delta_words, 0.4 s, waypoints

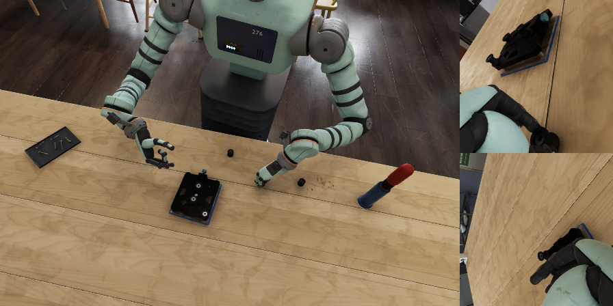R -116 610 378, 93 -21 -32, -2 80 -60, 21, tips 13 16 104, 13 63 106, 5 36 62. L 166 776 393, 0 100 1, 86 0 51, 3, tips 13 -29 104, 13 -53 105, 5 -37 53. Base. Camera 1554, 6 84 54, 100 -7 0

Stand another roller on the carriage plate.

R right 0 open 1t500500500i500500500m500500499 L left 7 up 15 near 1 tipaway 0 close 3t501492497i501508498m500500500 B500500500
